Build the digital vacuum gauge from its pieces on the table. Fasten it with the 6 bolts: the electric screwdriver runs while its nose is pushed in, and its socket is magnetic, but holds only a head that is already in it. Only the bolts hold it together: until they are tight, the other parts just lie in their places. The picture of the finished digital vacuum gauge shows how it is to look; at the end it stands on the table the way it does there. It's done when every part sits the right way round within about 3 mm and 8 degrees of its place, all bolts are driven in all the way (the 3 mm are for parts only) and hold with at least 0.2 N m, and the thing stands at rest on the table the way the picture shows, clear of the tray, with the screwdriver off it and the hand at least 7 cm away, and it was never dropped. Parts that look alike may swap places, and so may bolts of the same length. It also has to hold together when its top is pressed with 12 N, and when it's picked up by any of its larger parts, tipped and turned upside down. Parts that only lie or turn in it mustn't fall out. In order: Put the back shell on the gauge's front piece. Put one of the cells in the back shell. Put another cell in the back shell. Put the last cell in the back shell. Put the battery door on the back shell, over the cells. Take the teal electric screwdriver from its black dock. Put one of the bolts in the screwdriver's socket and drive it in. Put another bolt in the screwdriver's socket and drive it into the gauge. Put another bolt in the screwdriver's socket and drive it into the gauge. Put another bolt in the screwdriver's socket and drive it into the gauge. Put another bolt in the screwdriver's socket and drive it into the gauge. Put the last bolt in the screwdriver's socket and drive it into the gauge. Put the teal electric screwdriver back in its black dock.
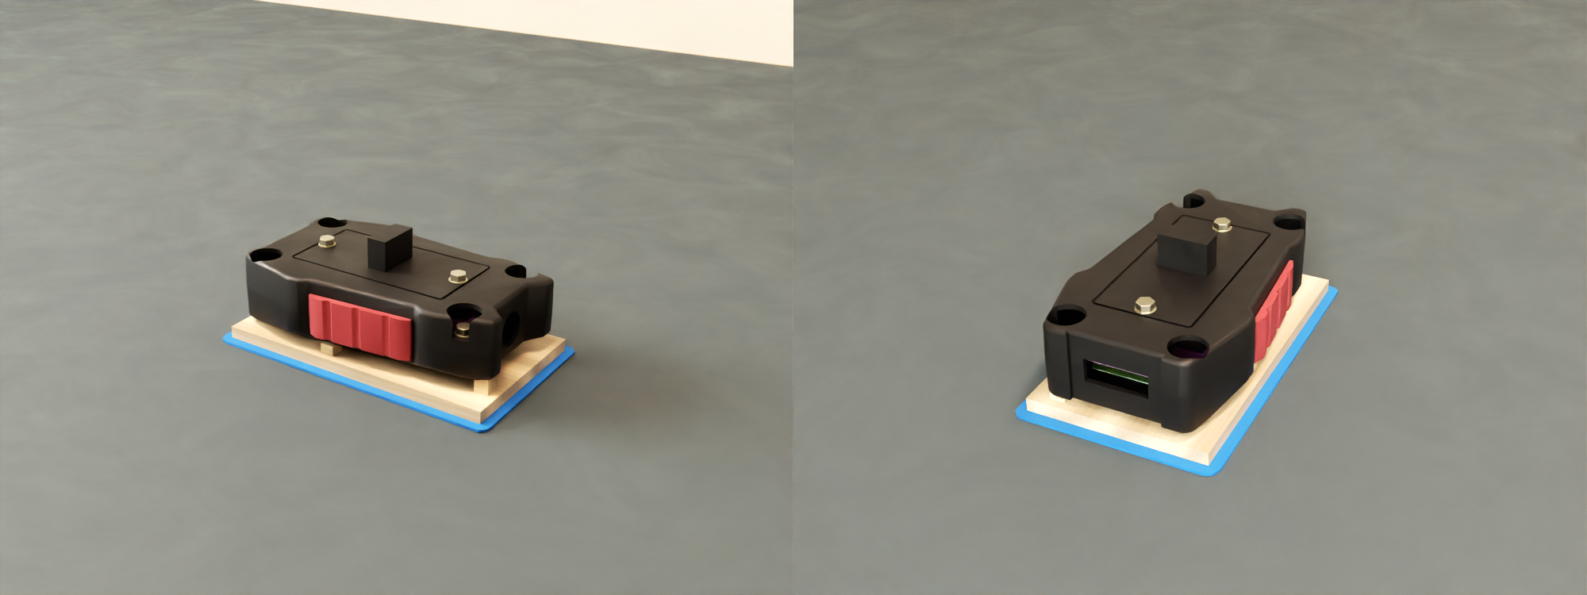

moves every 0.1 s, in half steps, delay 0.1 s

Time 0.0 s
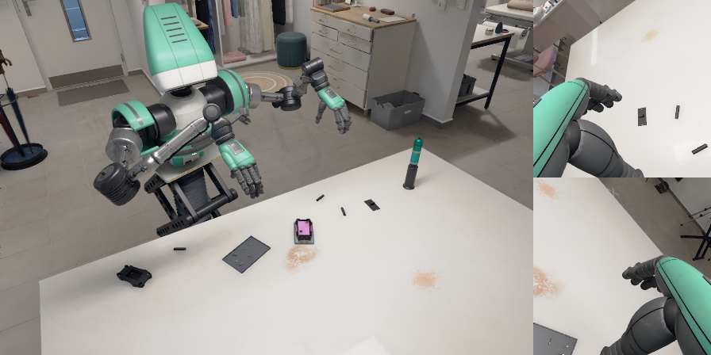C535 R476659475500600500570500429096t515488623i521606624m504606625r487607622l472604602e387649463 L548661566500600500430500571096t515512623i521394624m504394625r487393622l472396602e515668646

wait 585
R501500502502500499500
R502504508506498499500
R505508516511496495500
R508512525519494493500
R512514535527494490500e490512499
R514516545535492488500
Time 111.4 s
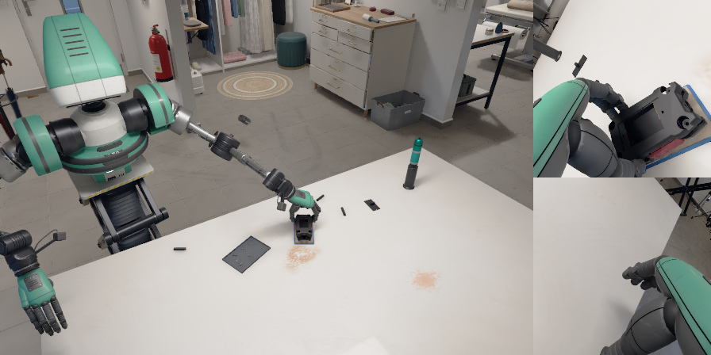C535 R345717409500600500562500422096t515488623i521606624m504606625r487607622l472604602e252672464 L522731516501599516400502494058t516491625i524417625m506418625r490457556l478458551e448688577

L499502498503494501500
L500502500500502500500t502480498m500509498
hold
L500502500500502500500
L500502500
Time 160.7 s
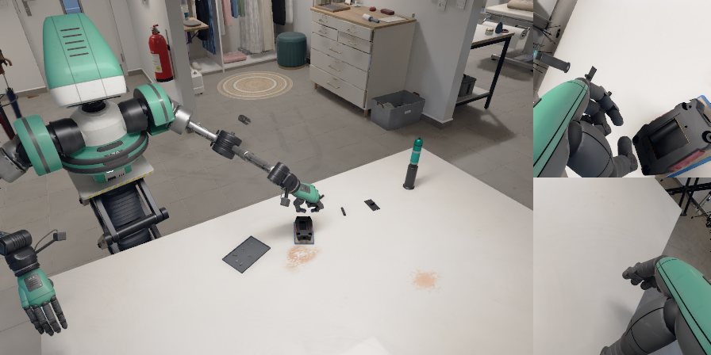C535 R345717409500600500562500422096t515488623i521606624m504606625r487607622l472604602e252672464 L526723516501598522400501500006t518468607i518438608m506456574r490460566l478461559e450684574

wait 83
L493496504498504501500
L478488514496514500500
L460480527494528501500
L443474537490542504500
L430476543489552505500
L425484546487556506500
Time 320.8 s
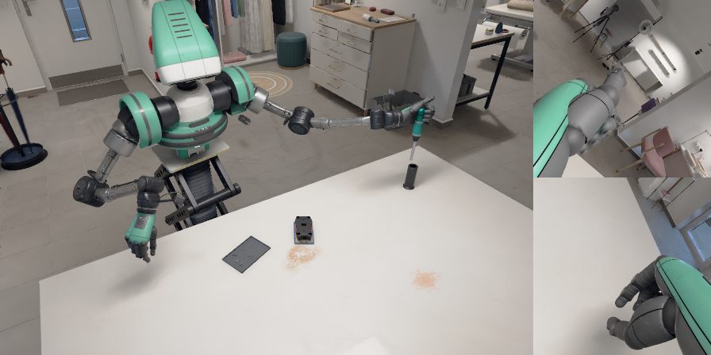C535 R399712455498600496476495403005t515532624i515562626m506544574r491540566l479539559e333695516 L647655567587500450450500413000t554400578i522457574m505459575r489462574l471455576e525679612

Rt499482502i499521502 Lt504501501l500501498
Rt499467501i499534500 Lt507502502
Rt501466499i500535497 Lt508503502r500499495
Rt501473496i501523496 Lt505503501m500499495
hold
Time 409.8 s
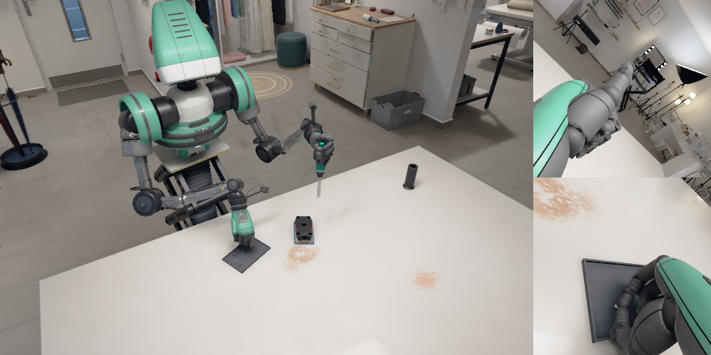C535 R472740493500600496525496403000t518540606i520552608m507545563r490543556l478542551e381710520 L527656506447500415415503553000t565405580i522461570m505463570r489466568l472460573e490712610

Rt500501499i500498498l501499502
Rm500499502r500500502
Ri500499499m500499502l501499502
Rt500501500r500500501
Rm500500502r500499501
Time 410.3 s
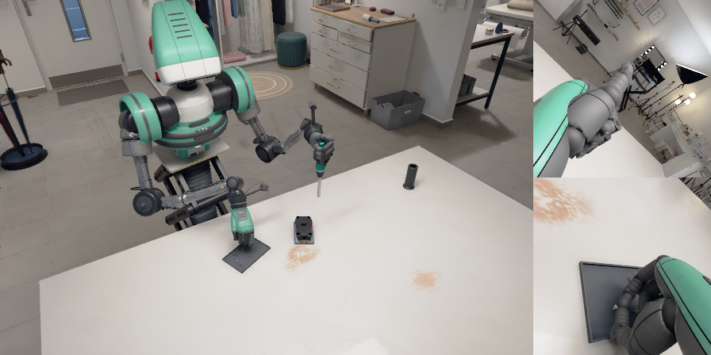C535 R472739493500600496525496403000t518540606i519552607m507544566r490542559l479541554e381710520 L527656506447500415415503553000t565405580i522461570m505463570r489466568l472460573e490712610

hold
Ri500498499
Rl500500501
hold
hold
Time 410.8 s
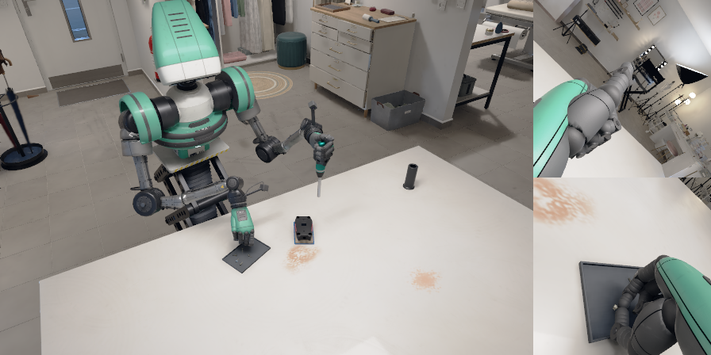C535 R472739493500600496525496403000t518539606i519552608m507544567r490541560l479540555e381710520 L527656506447500415415503553000t565405580i522461570m505463570r489466568l472460573e490712610

hold
Rr500500501
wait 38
R499494498500500496500 L499498498499502503500
R496488498500500493500 L500498493498502508500
R490482492500500488500 L499498487494504518500e500500496
R487476487498500482500 L498498482491504524500e506498501
R484474482498500478500 L499500479492504529500
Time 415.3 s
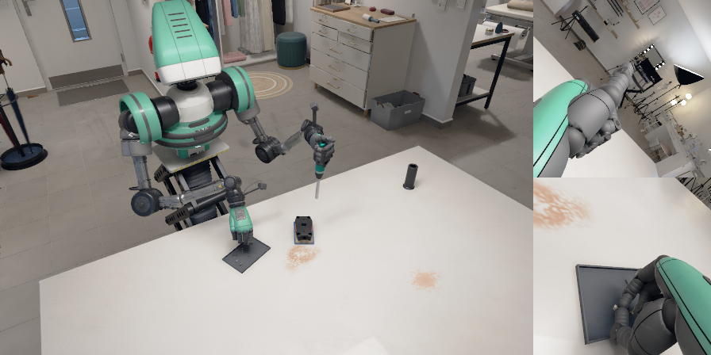C535 R471737492506600496525494403000t518539606i519552608m507544567r490541561l479540555e377711519 L527655504445492417417497555000t565405580i522461570m505463570r489466568l472460573e490712609

R485476483500500477500 L500504477490506530500e497500495
R483480480499500475500 L499508475490506530500e503500501
R479484478499500475500e443494495 L502516473491504531500e506498506
R477490479499500475500 L500522474491504531500e503500505
R480494479499500475500 L499526475491506531500
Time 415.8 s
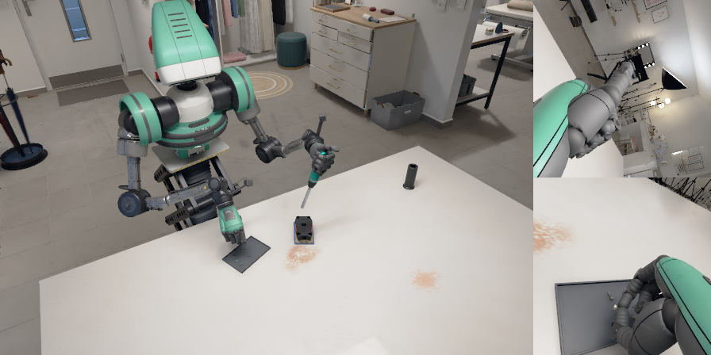C535 R467731486527596494523488403000t518539606i519552608m507544567r490541561l479540555e364710519 L528657498447470421422480560000t565405580i522461570m505463570r489466568l472460573e490712609

R481500481499500475500 L496532474491506531500e488504496
R482500478497500476500 L495534473489506532500e492504498
R481500477497500476500 L497540472489504532500r500499496e496502500
R482502478499500475500 L497548472491504531500e490504495
R481500477499500475500 L496552470491506531500e483504487
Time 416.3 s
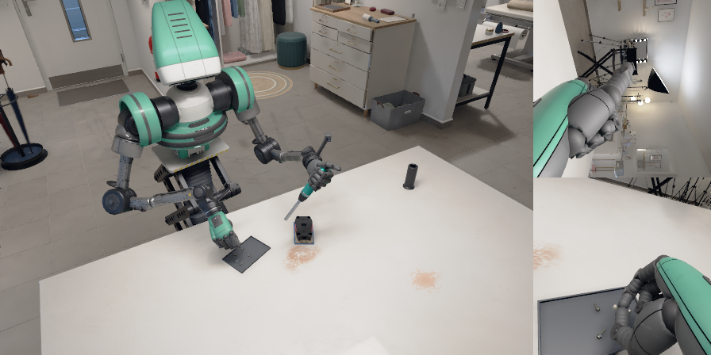C535 R464731481547588493520482404000t518540606i519552608m507544567r490541561l479540555e351708521 L527666491455448428433466566000t565405580i522461570m505463570r489466568l472460572e488713608

R479502478499500475500 L492554467491506531500e476504480
R480500479499500475500 L490550469492504529500m501498495e475504478
R481498481498500478500 L488546472492504526500e476502477
R483496484497500480500 L489536479494504520500e482500483
R487496487498500482500 L492522484497502514500e490498487
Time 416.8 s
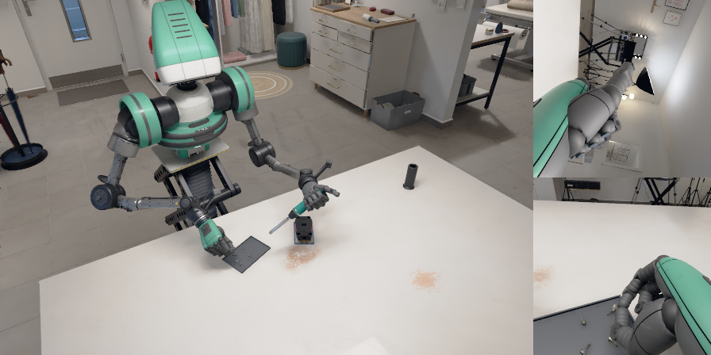C535 R460730475565576493516477404000t518540606i519552608m507544567r490541561l479540555e341705524 L526679484467432435446457572000t565405580i522461570m505463570r489466568l472460572e481714602

R490498492499500487500 L495510491498500508500
R494498494499500491500 L498502497500500504500
R496498498
hold
hold
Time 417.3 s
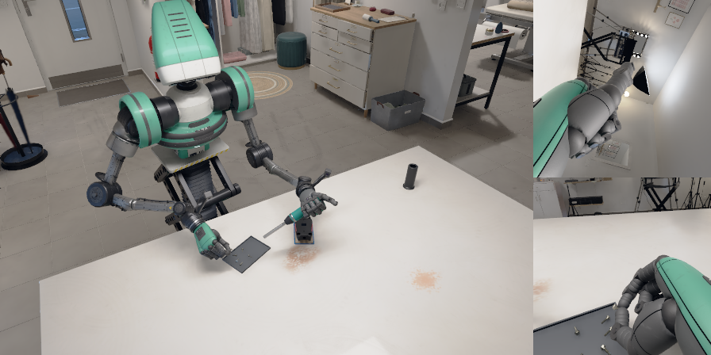C535 R458730473571570492514475404000t518540606i519552608m507544567r490541561l479540555e339705526 L525681482470430436449455573000t565405580i522461570m505463570r489466568l472460572e480714601

hold
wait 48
R506498501 L498498501498502501500
R522498505502500499500 L499498503494504499500
R540496508 L498496504490506499500e497498488
R555494513504498500500 L496494505485510498500e503496486
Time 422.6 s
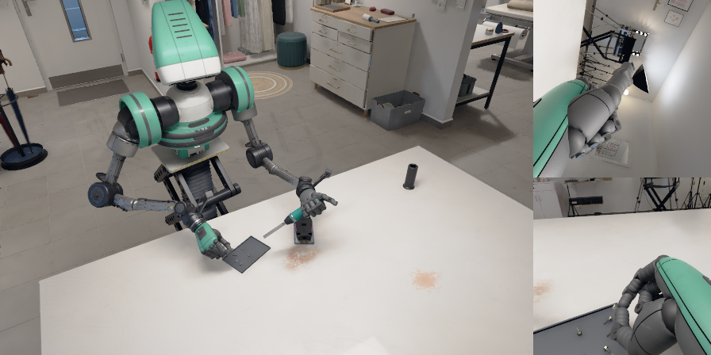C535 R461730474571570493514476404000t518540606i519552608m507544567r490541561l479540555e343707526 L525681482468428438450457575000t565405580i522461570m505463570r489466568l472460572e479713599

R564490517504496500500 L495494508481512495500
R567490517504496500500 L496494509481512495500
R563490518504498500500 L495494508483510496500
R554486516e551510492 L497496507489508497500
R543482513 L498496504494506499500
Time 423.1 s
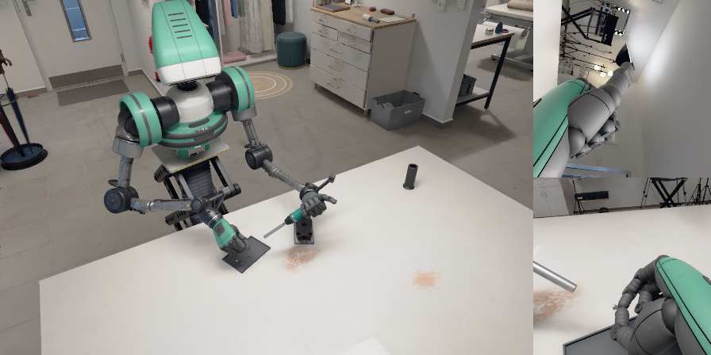C535 R477728478571570497516480403000t518540606i519552608m507544567r490541561l479540555e358711524 L524680485460421453456471585000t565405580i522461570m505463570r489466568l472460572e479712595

R533482508 L499496503497502499500
R522488505
R510492501
L497498499
R498498501500498500500
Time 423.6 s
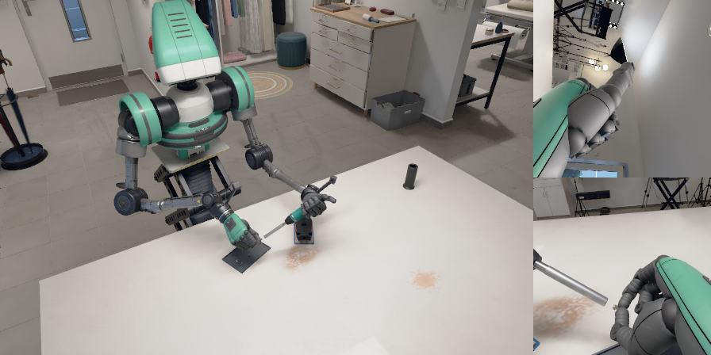C535 R484725480571570497516480403000t518540606i519552608m507544567r490541561l479540555e363712523 L524680485459421455457473586000t565405580i522461570m505463570r489466568l472460572e480711594

hold
hold
hold
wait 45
R503496501500504500500
R506494501498506501500
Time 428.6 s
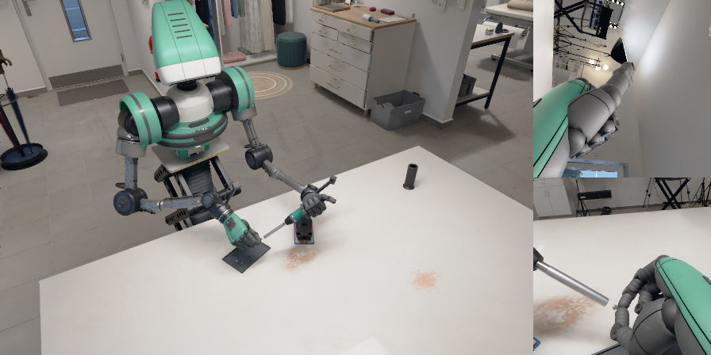C535 R484725480571570497516480403000t518540606i519552608m507544567r490541561l479540555e363712523 L523680485459421455457473586000t565405580i522461570m505463570r489466568l472460572e479711594

R507494503497508502500
R505496504495510503500
R505498504
R503500501
hold
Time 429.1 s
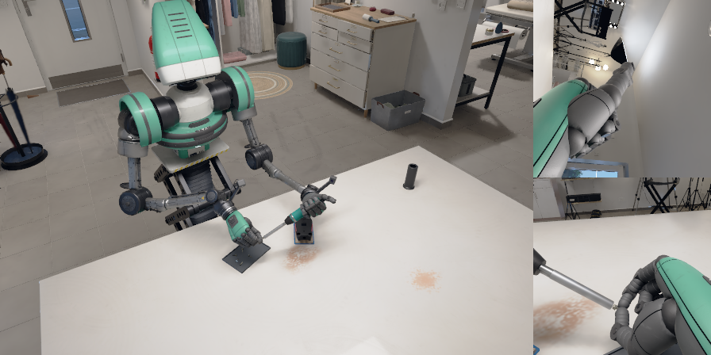C535 R485724480570571491511478403000t518540606i519552608m507544567r490541561l479540555e366713526 L523680485459421455457473586000t565405580i522461570m505463570r489466568l472460572e479711594

hold
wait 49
Rt501502499i501497498r500500499
R501498502i501496498m500500499r500501498l500500499
Rt500503499m500501498l500500498
R501496502r499501498
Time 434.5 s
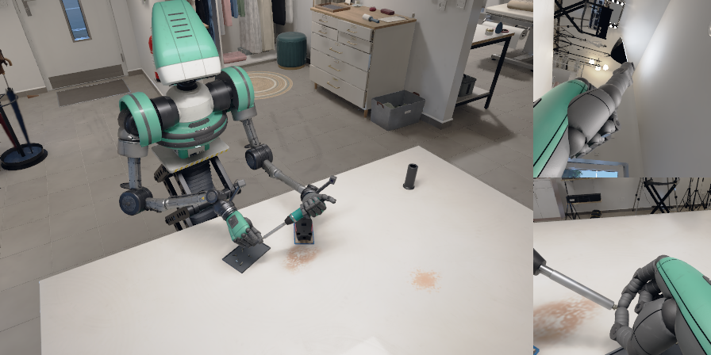C535 R485724480570571491511478403000t518540606i520552608m507544567r490542559l478540554e367713526 L523680485459421455457473586000t565405580i522461570m505463570r489466568l472460572e479711594

Rm500500498l500501499
R501498502l500501499
Rr500500499
R500498500
Lr500499496l500500498
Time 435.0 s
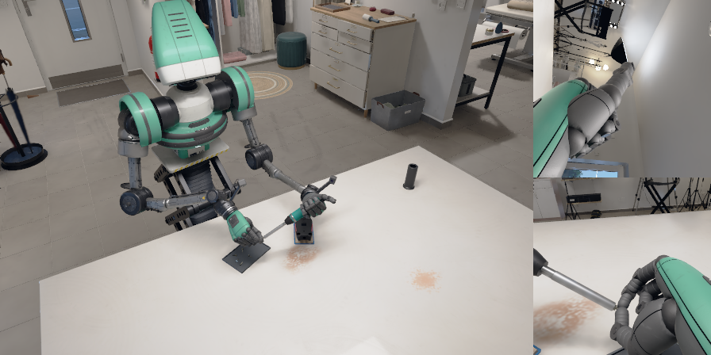C535 R485724480570571491511478403000t518540606i520552608m507544565r490542558l478541552e367713526 L523680485459421455457473586000t565405580i522461570m505463570r489466568l472460572e480711594

R498496501
hold
Lm500498495
hold
R501498502
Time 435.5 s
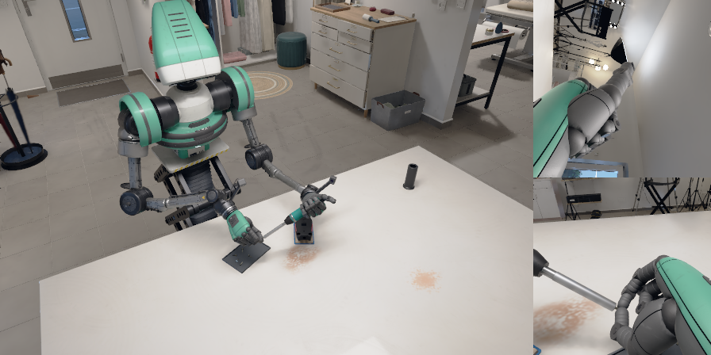C535 R485723480570571491511477403000t518540606i520552608m507544565r490542557l478541552e367713526 L523680485459421455457473586000t565405580i522461570m505463570r489467567l472460572e479711594

hold
R500498500
Rt501503499
hold
hold
hold
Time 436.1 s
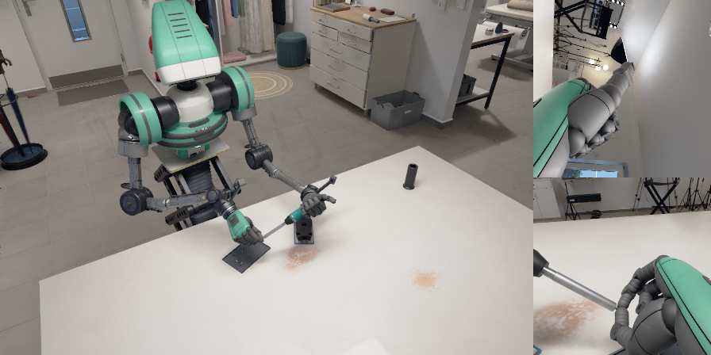C535 R485723480570571491511477403000t518540607i520552608m507544565r490542557l478541552e367713526 L523680485459421455457473586000t565405580i522461570m505463570r489467567l472460572e479711594

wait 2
R498500501
R496500500
R493502500
R490504499
R489506497
R489506497
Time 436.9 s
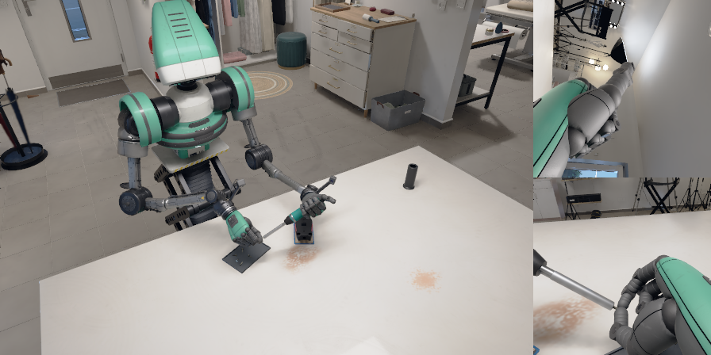C535 R484724480570571491511477403000t519539607i519552608m507544565r490542557l478541552e365713526 L523680485459421455457473586000t565405580i522461570m505463570r489467567l472460572e479711594

R490504499t500504498
Rt500504498
R497500499
hold
R500500500
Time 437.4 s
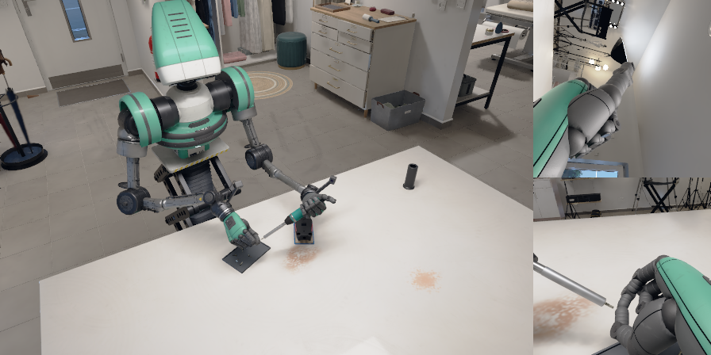C535 R483725479570571491511477403000t518541606i520551607m507544565r490542557l478541552e364713526 L523680485459421455457473586000t565405580i522461570m505463570r489467567l472460572e479711594

hold
hold
hold
hold
hold
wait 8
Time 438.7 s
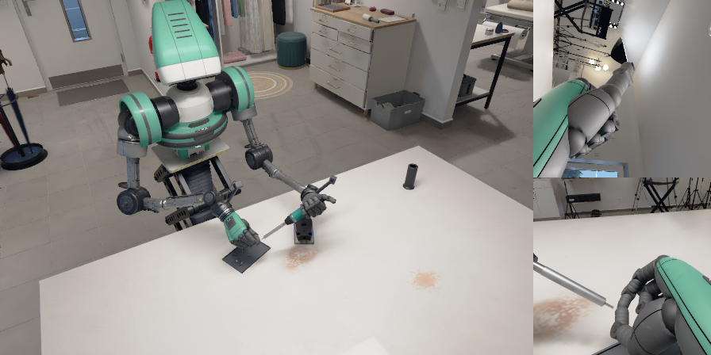C535 R483725479570571491511477403000t518541606i520551607m507544565r490542557l478541552e364713526 L523680485459421455457473586000t565405580i522461570m505463570r489467567l472460572e479711594

hold
hold
hold
hold
hold
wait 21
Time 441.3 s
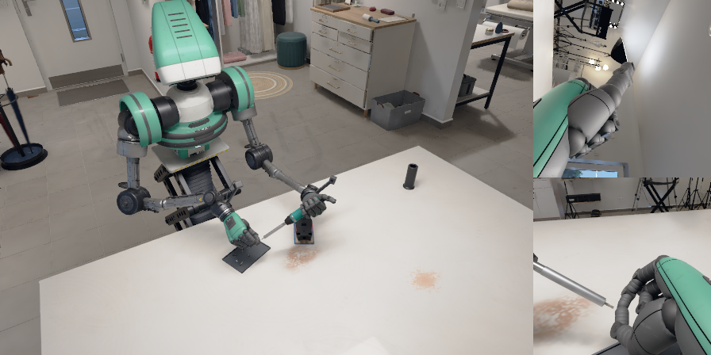C535 R483725479570571491511477403000t518541606i520551607m507544565r490542557l478541552e364713526 L523680485459421455457473586000t565405580i522461570m505463570r489467567l472460572e479711594

hold
hold
hold
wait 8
Rt500503498 L500492504502498499500e511502514
Rt500499499i500502500m500500503r500500502l501499502 L501480516505496490500
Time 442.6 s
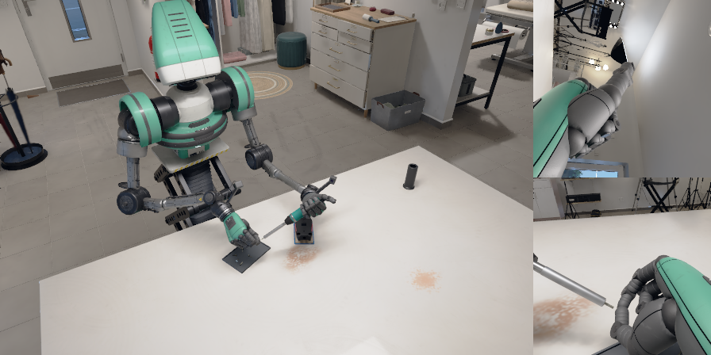C535 R483725479570571491511477403000t518541606i520551607m507544565r490542557l478541552e364713526 L523680485459421455457473586000t565405580i522461570m505463570r489467567l472460572e479711594

Rt499495500i499507500m499499507r500498506l500499503 L501468528511492479500e536508555
Rt499493500i498509501m499500509r500499504l500499504 L500456538516488469500
R500498500498498501500 L498450543519484462500
R499494498498492501500m500500502r500500502 L496448547519484458500e553492578
R495490496498482504500m500500501l500500502 L492456547520484457500
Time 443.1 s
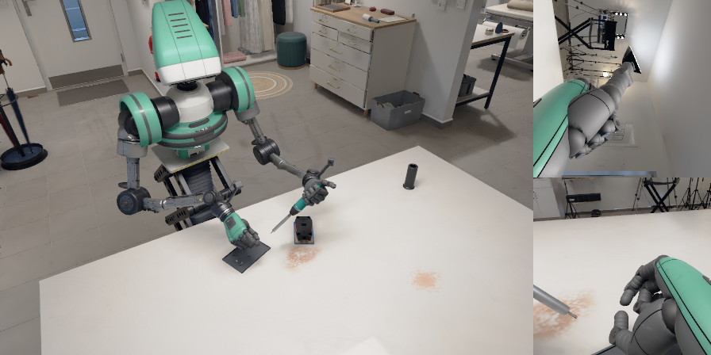C535 R483725479570571492512477403002t517535606i518560608m506544574r490541562l478540556e364713525 L523671493447439441442475578000t565405580i522461570m505463570r489467567l472460572e491712612

R494486494497472507500i500501500r500500502 L489466544520482457500
R495484491497466511500r500500502 L489478540518482456500
R495484491497462511500l501500501 L489490535519484458500r500499496
R495484491496462509500e472440428 L491498531520484457500
R495482491496462509500r500499501 L490508530520484457500
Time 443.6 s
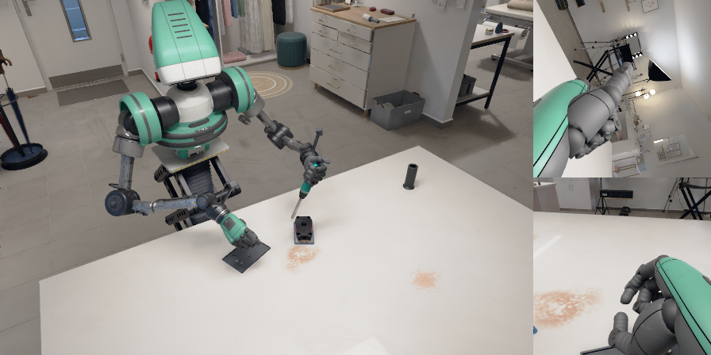C535 R482722478564576508539476411003t517534606i518561608m506544574r490541565l478540559e357702510 L520667503441473424424488564000t565405580i522461569m505463570r489467567l472460572e509700634

R495480491496462509500l500499501 L492516526518484461500
R493482493497462511500 L494524518515486467500
R493482493497462511500 L499526510511490477500
R495482491499462510500 L499528503
R495482491498464508500 L500526500
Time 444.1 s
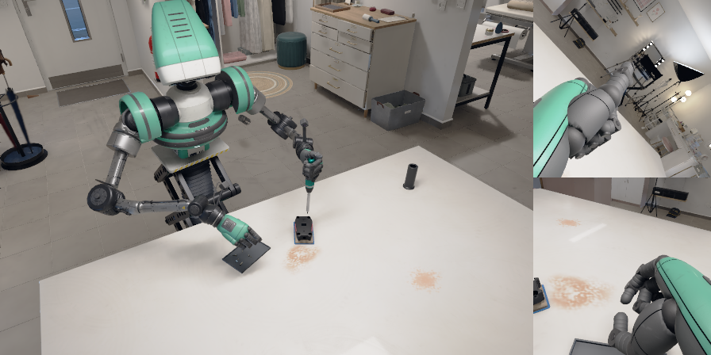C535 R480718477551582525568479430003t517534606i518561608m506544574r490540566l478539560e354687496 L519673507446499416416503554000t565405580i522461569m505463570r489467567l472460572e507700640

R496480493496464509500 L500516500
R496480493496464509500 L498504501501500497500
R496482493496466509500 L498498501
R495486496498470508500 L498498501502500499500
R496488498499478506500
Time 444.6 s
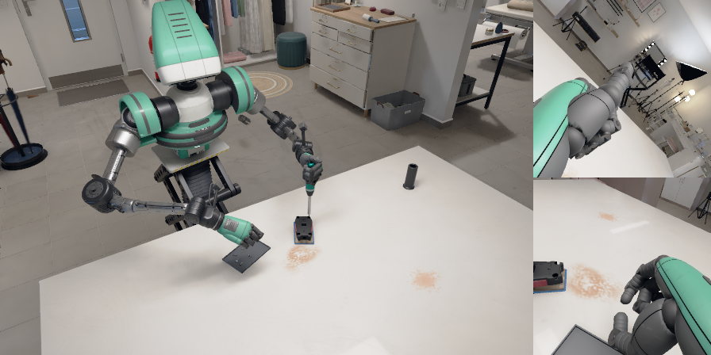C535 R478714475535587536587483454003t517534606i518561608m506544574r490540566l478539560e359679490 L519676507446500416416504554000t565405580i522461569m505463570r489467567l472460572e507700640

R497492499499486503500
hold
hold
R500498500
hold
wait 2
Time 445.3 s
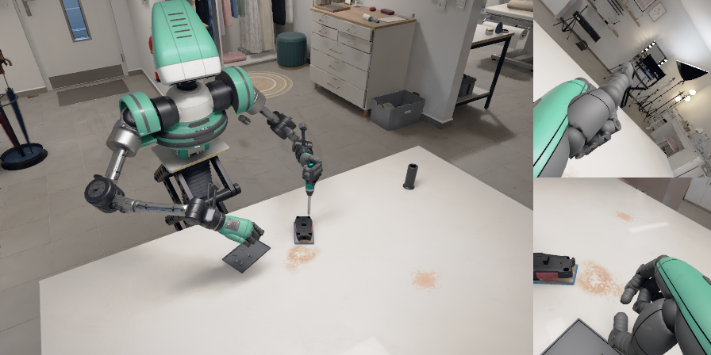C535 R478712475530587538591485462003t517534606i518561608m506544574r490540566l478539560e360679490 L519676507446500416416503554000t565405580i522461569m505463570r489467567l472460572e507700640

hold
hold
hold
hold
hold
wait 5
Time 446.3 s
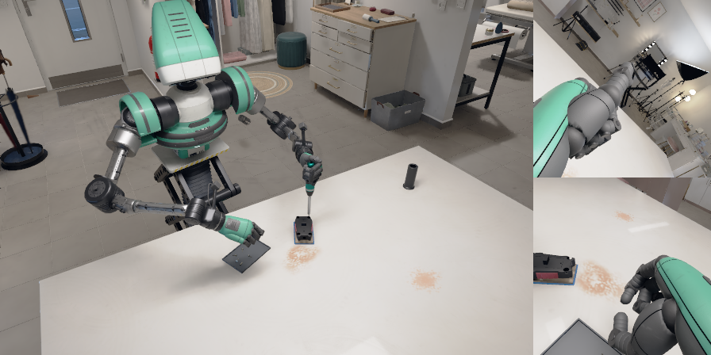C535 R478713475530587538591485462003t517534606i518561608m506544574r490540566l478539560e360679490 L519676507446500416416503554000t565405580i522461569m505463570r489467567l472460572e507700640

hold
hold
hold
hold
hold
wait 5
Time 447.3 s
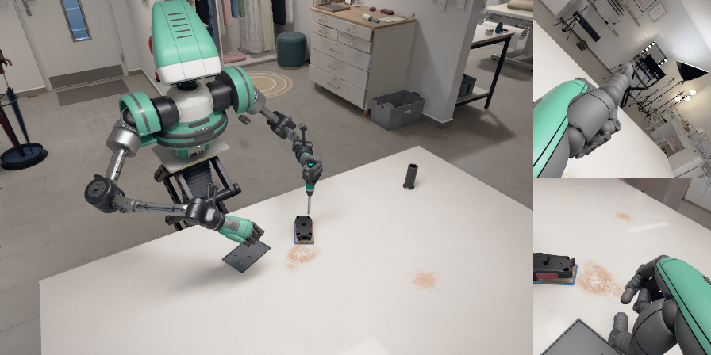C535 R478713475530587538591485462003t517534606i518561608m506544574r490540566l478539560e360679490 L519676507446500416416503554000t565405580i522461569m505463570r489467567l472460572e507700640

hold
hold
hold
hold
hold
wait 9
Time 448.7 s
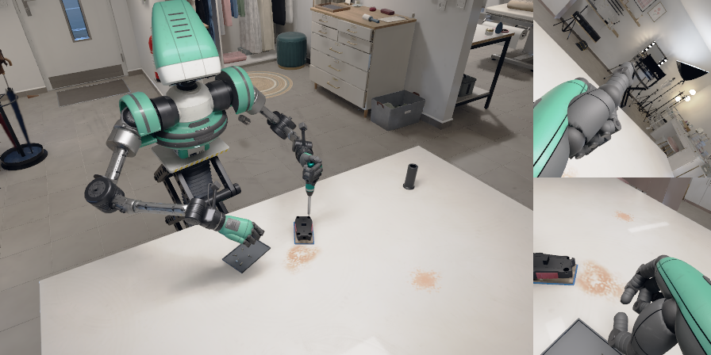C535 R478713475530587538591485462003t517534606i518561608m506544574r490540566l478539560e360679490 L519676507446500416416503554000t565405580i522461569m505463570r489467567l472460572e507700640

hold
hold
hold
hold
hold
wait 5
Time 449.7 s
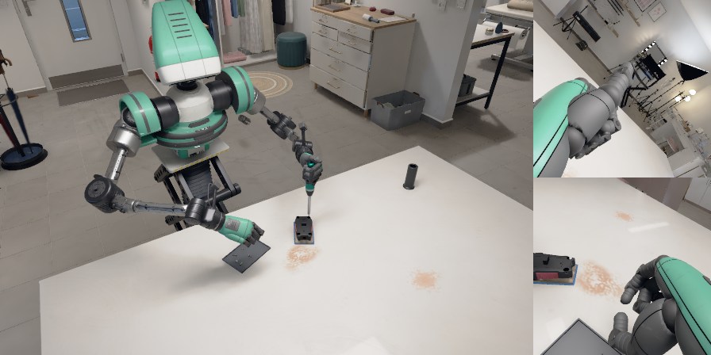C535 R478713475530587538591485462003t517534606i518561608m506544574r490540566l478539560e360679490 L519676507446500416416503554000t565405580i522461569m505463570r489467567l472460572e507700640

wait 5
L500500500
L500506500
L500510500
L500512500
L500510500
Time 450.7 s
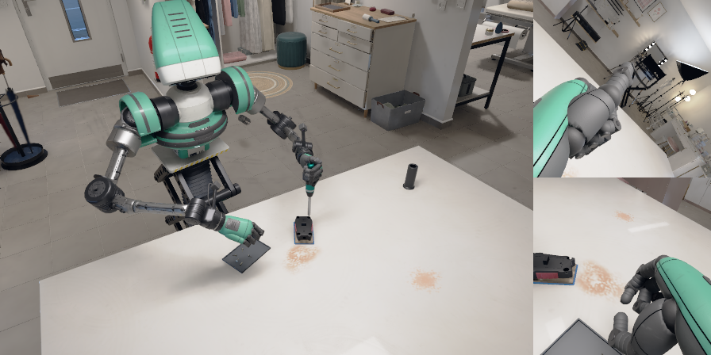C535 R478713475530587538591485462003t517534606i518561608m506544574r490540566l478539560e360679490 L519678507446500416416503554000t565405580i522461569m505463570r489467567l472460572e507699640

L500508500
L500506500
L498504501
L498504501
hold
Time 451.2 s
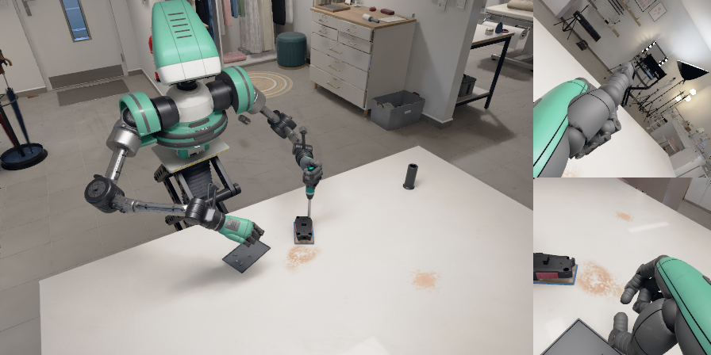C535 R478713475530587538591485462003t517534606i518561608m506544574r490540566l478539560e360679490 L519680507446500416416503554000t565405580i522461569m505463570r489467567l472460572e507699641

hold
L501500502502500499500
hold
hold
L498500501
hold
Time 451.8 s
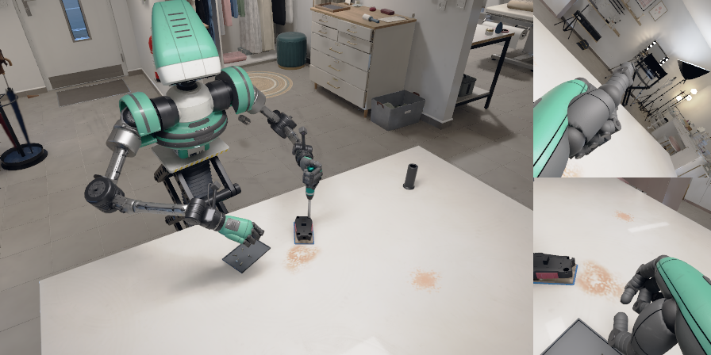C535 R478713475530587538591485462003t517534606i518561608m506544574r490540566l478539560e360679490 L519681507446500416416503554000t565405580i522461569m505463570r489467567l472460572e507699641

hold
L500496500
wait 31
L501500502
L499500503
hold
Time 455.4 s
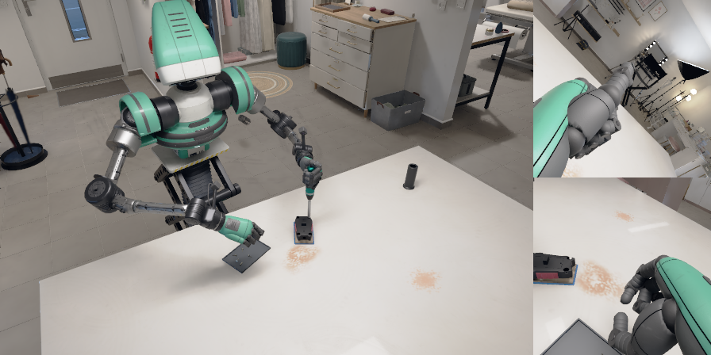C535 R478713475530587538591485462003t517534606i518561608m506544574r490540566l478539560e360679490 L519681507446500416416503554000t565405580i522461569m505463570r489467567l472460572e507699641

L497496499
hold
L499498498
L502500499
hold
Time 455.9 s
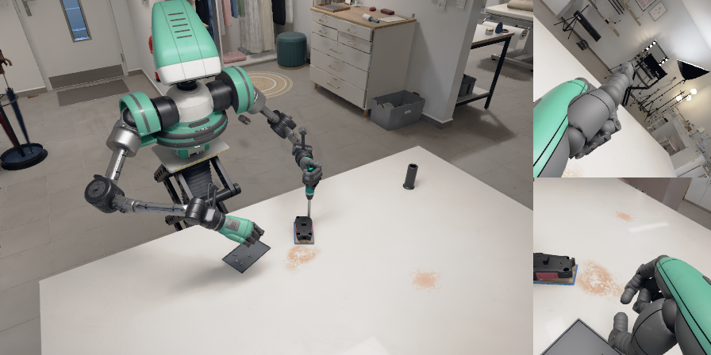C535 R478713475530587538591485462003t517534606i518561608m506544574r490540566l478539560e360679490 L519681507446500416416503554000t565405580i522461569m505463570r489467567l472460572e507699641

L501498502
hold
L498498501
L498500501
hold
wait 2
